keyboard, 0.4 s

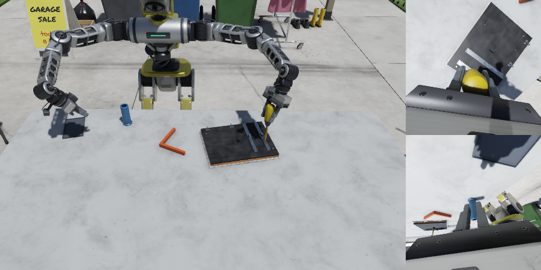R -533 841 1099, 45 82 36, -63 0 78, 14. L 282 809 1033, -30 93 -21, -57 0 82, 37. Base. Camera 978, 0 66 75, 100 0 0

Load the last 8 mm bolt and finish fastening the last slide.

L> d5 w3 x10
